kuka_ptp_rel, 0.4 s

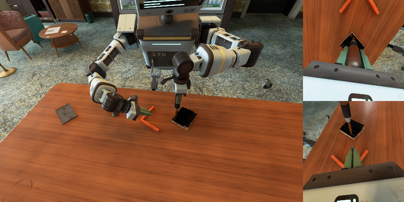R joints 96 35 -64 82 -64 74 -71, 548 -79 111, -20 77 -60, 96 29 5, 3. L joints 130 24 -89 97 -81 94 -13, 502 73 185, 0 0 -100, -100 -6 0, 34. Torso joints 348. Base. Camera 997 17 717, -66 -11 -74, -10 99 -5

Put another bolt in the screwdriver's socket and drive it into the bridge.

R: PTP_REL {A1 -2.69, A2 -11.85, A3 -0.95, A4 -8.07, A5 -0.90, A6 -6.17, A7 1.06}
R: GRIP(0.0)
L: PTP_REL {A1 -0.09, A2 0.04, A3 -0.05, A4 0.07, A5 -0.09, A6 -0.08, A7 0.02}
L: GRIP(0.0)
